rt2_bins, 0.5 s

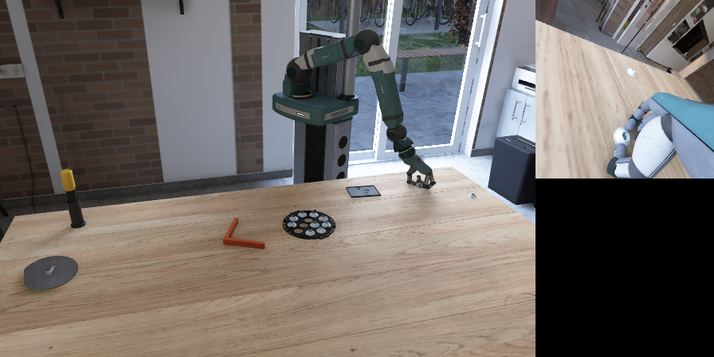R -36 574 -5, 0 0 -100, -14 99 0, 13, tips 17 28 106, 17 67 107, 7 43 68. Base. Camera 1405 1344 803, -58 -68 -45, -75 66 -1

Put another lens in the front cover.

0 127 127 143 128 128 128 255 128 130 128 129 126 127 128 128 126 128 128 128
